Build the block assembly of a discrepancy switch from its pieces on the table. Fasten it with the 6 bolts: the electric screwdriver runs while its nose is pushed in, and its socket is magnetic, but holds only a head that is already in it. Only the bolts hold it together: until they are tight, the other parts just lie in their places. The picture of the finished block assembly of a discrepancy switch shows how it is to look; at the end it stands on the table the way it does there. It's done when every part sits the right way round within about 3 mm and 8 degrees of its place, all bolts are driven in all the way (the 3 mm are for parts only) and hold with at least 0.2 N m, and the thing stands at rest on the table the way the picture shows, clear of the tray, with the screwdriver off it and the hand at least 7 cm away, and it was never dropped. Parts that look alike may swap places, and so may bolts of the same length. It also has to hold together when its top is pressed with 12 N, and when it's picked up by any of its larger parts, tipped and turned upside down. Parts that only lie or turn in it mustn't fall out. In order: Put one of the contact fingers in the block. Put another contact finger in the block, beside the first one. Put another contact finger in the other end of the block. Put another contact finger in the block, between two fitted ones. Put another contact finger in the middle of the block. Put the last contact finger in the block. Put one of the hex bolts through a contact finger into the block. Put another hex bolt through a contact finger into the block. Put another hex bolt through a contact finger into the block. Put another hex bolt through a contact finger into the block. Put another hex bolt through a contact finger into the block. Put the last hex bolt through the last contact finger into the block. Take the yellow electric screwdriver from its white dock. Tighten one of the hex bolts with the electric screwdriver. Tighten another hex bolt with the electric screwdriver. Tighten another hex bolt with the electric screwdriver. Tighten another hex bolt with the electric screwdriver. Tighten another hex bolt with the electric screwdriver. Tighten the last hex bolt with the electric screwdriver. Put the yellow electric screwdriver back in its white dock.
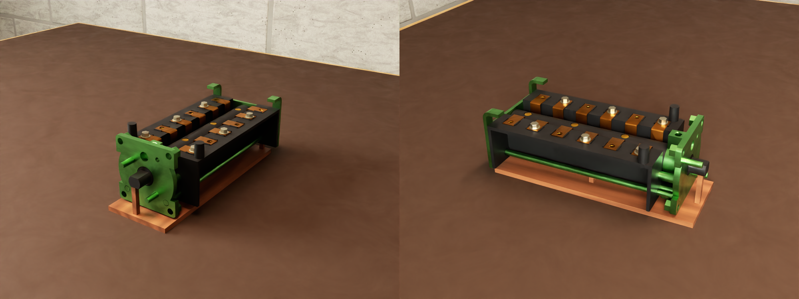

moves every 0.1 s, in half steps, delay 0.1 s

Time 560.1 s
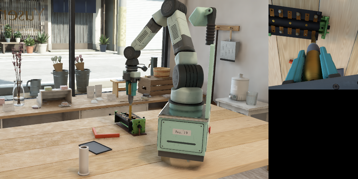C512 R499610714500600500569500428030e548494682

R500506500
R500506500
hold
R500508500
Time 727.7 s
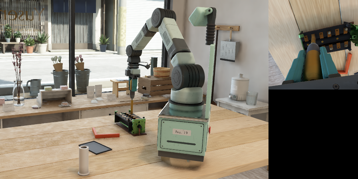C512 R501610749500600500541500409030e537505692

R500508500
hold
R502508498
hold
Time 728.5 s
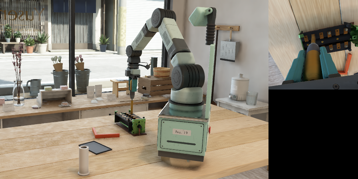C512 R501611749500600500541500409030e536506692

R502508498
hold
hold
R502508500
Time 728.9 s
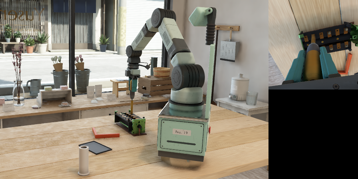C512 R501611749500600500541500409030e536505692

hold
R502510500
hold
R502508498
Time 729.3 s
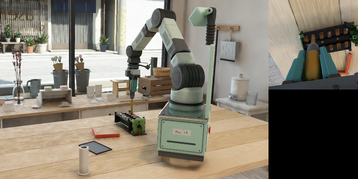C512 R501611749500600500541500409030e537506692

hold
hold
hold
hold
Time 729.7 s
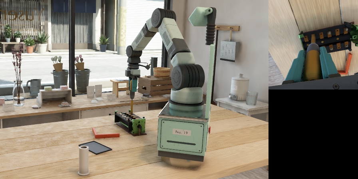C512 R501611749500600500541500409030e537505692

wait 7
R502500500
R502486500
R504474492
R507464480
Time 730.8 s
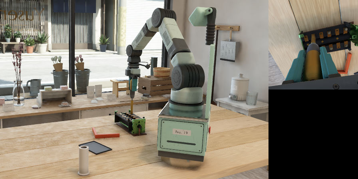C512 R501609749499600500541500409030e537504691

R509466464
R512482451
R514492449
R512496457
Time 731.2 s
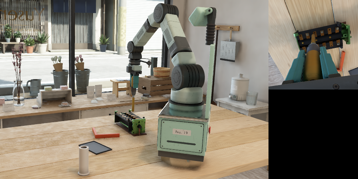C512 R504604741500600500541500409030e540497683

R509498468
R507500478
R504502488
hold
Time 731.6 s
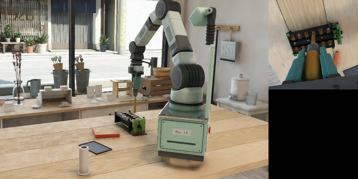C512 R506604734500600500541500409030e541495680

hold
hold
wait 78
R500498500500504500500
R502500502500516500500
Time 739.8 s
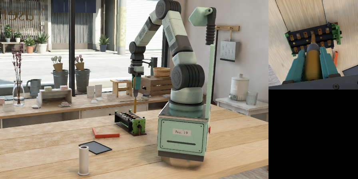C512 R506604734500600500540500408030e540495680

R504502502500526500500
R508504504500532500500
R510504504500534500500
R508506504500534500500
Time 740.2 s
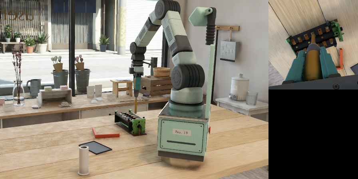C512 R507605735500600500518500402030e539495680

R506506504500530500500
R502506502500520500500
R500506502
R500506500
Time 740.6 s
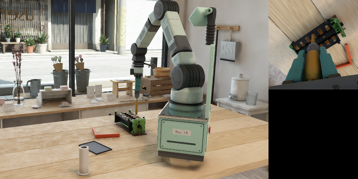C512 R508607735500600500503500400030e538496681

R500504500
R500504500
hold
hold
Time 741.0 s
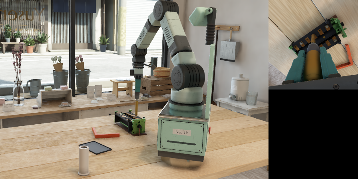C512 R508608735500600500503500400030e538496681

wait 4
R500500500
R498502500
hold
R496502500
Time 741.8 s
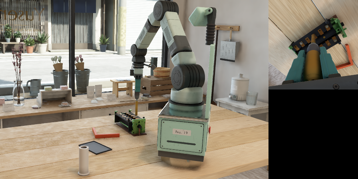C512 R508608735500600500503500400030e538496681

hold
R496502500
R496502502
hold
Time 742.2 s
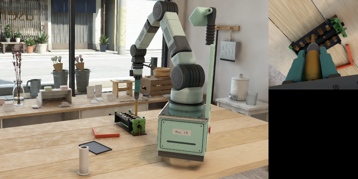C512 R507609736501600500503500400030e537497682

R496500502
hold
R496502500
hold
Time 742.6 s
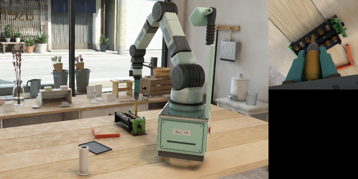C512 R507609736502600499503499400030e537497682

hold
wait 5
R500500500
hold
R502500500
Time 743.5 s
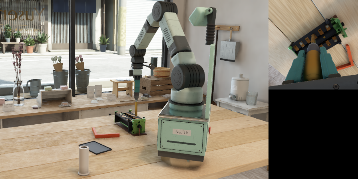C512 R507609736501600500503500400030e537497682

R502500500
R504500498
R506500498
R506498500
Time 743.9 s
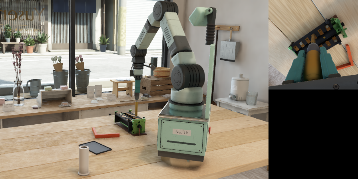C512 R508609735500600500503500400030e538496681

R502500502
R498500504
R498500502
R498500500
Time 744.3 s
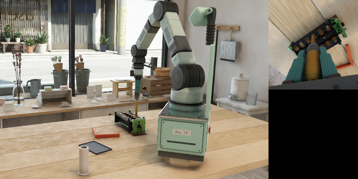C512 R508609736500600499503499400030e538497682

R498500498
R500500496
hold
R502500498
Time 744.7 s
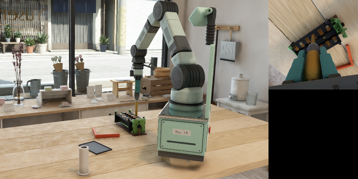C512 R508609735500600500503500400030e538496681

R502500500
R500500502
hold
hold
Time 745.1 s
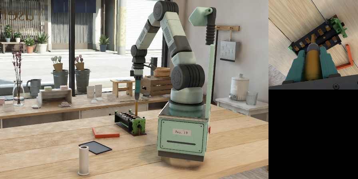C512 R508609735500600500503500400030e538496682

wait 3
R500502500
R500504500
R500506500
hold
R500506500
hold
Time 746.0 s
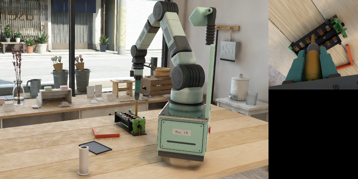C512 R508609735500600500503500400030e538497682

R500506500
hold
R502508500
hold
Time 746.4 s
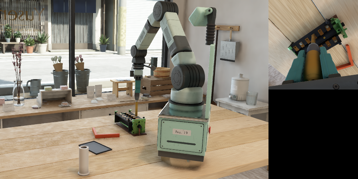C512 R508609735500600500503500400030e538497682

hold
hold
R500506500
hold
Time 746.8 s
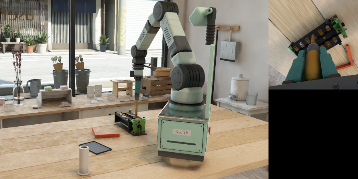C512 R508610735500600500503500400030e538497682

R500506500
R500508500
hold
hold
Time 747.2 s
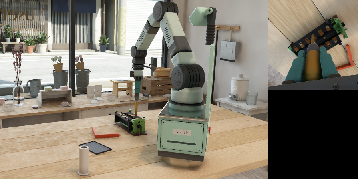C512 R508610735500600500503500400030e537497682

hold
hold
hold
hold
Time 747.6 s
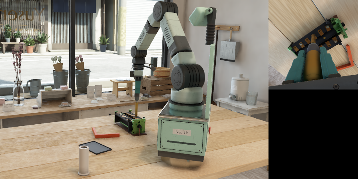C512 R508610735500600500503500400030e537497682

hold
hold
R502506500
hold
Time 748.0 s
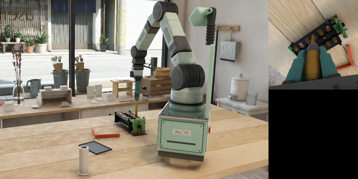C512 R508610735500600500503500400030e538497682

R500508500
hold
hold
hold
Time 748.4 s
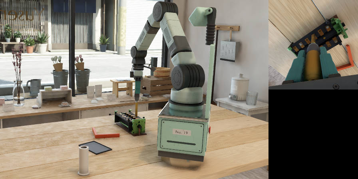C512 R508610735500600500503500400030e537497682

hold
R502508500
hold
hold
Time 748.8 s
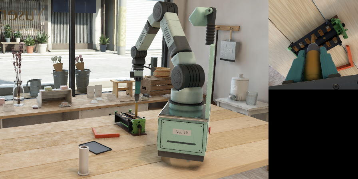C512 R508611735500600500504500400030e538497683

hold
hold
R500508500
hold
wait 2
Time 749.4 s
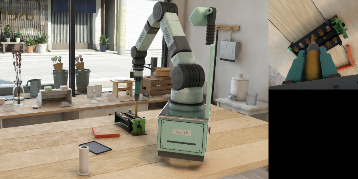C512 R508611735500600500503500400030e537497683

hold
hold
hold
hold
R502508500
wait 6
R500500500
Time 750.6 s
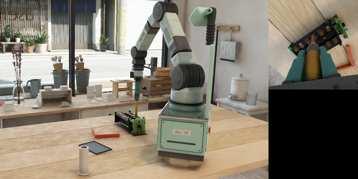C512 R508611735500600500503500400030e537497683

R502488498
R504476492
R505464484
R509466468
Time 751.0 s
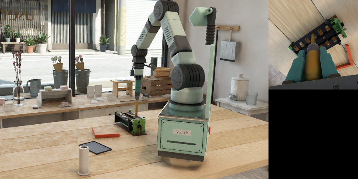C512 R509606734500600500503500400030e539494679

R510482456
R512494453
R510498460
R509498472
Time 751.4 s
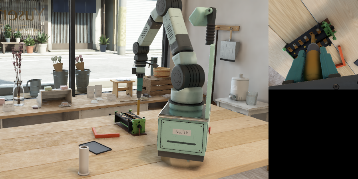C512 R511604725500600500503500400030e541490673

R505498480
R504500488
hold
hold
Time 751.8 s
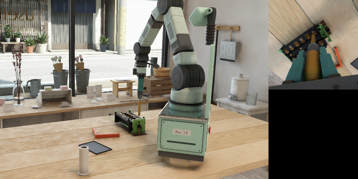C512 R512604722500600500503500400030e542489671

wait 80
R502498500500498500500
R504500500500492500500
R506502500500488500500
R508504500500486500500
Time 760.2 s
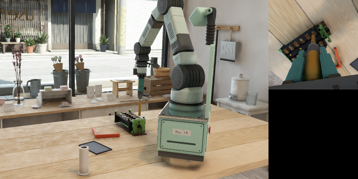C512 R512604722500600500507500400030e542489671

R510504500500486500500
R510506498500486500500
R506506498500490500500
R502506500
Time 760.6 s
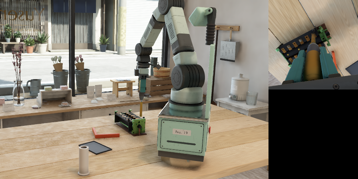C512 R514606721500600500518500402030e543489672

R502506500500498500500
R502506500
R500504500
R500502500
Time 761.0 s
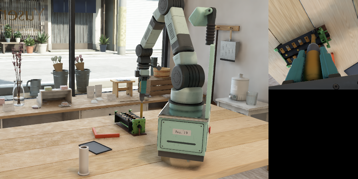C512 R515607721500600500519500402030e543490673

hold
hold
R500500500
hold
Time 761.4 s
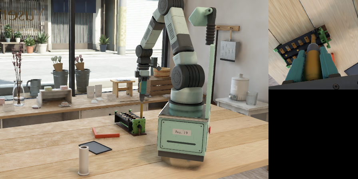C512 R515608721500600500519500402030e543490673

hold
hold
hold
R498502500
hold
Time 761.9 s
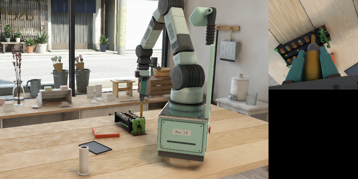C512 R515608721500600500519500402030e543490673

R498502502
hold
R498502502
hold
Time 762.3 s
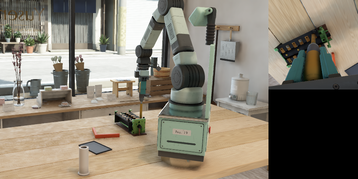C512 R514608722500600500519500402030e543490673

R498502502
hold
R496502502
hold
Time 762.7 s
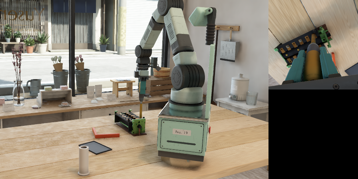C512 R514608722500600500519500402030e542490674

R498500500
hold
hold
R500500500
